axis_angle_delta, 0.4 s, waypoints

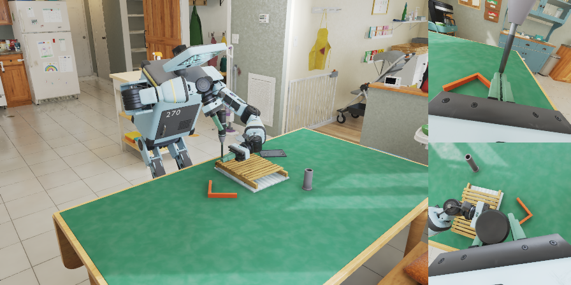R 592 -80 295, 46 22 -86, 43 -90 -1, 36. L 589 -71 123, -4 -99 -15, -100 4 0, 2. Base. Camera 1716 -1017 804, -73 57 -37, 62 78 0

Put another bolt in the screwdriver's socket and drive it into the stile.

right position: 0.0 0.0 0.1; rotation: 0.22 -0.97 0.01 0.2; gripper: 2.6
left position: -0.1 0.0 0.1; rotation: -0.99 0.01 -0.17 0.1; gripper: 0.0
base: 0.0 0.0 0.0
